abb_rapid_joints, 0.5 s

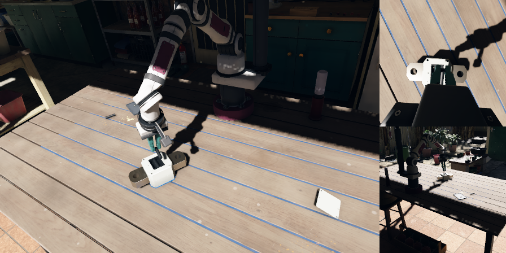R joints -3 46 81 -43 80 111, 429 -60 111, -21 -33 -92, -86 51 1, 10. Camera 872 454 650, -63 -51 -59, -54 83 -14
MoveAbsJ [-2.5,45.7,81.1,-43.0,79.8,110.6], vmax, fine, tool0;
g_MoveTo 9.6;

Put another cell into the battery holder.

MoveAbsJ [-4.1,47.9,79.8,-42.7,78.3,111.3], vmax, fine, tool0;
g_MoveTo 6.3;
